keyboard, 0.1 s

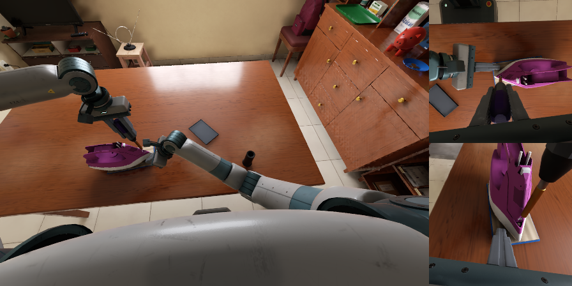R -318 689 302, -67 75 3, 5 0 100, 0. L -340 508 339, 1 100 0, -98 1 -22, 29. Base. Camera 711, 0 86 50, 100 0 0

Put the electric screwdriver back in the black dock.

L> x10
